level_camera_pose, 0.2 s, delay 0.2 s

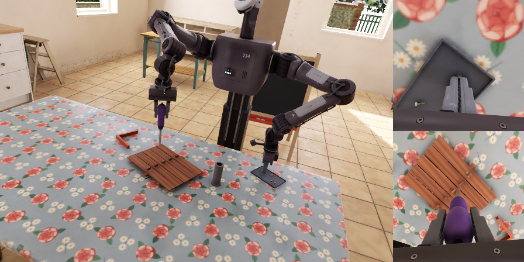R -92 489 1048, 0 100 0, -99 0 -11, 35. L 433 766 1113, 0 100 0, 27 0 96, 2. Base. Camera 781, 5 46 88, 99 -12 0
R477622512500600500401500489035 L608692528500600500527500596002 B500500500

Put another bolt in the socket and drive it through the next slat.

R477622512500600500401500489000 L608690528500600500527500596000
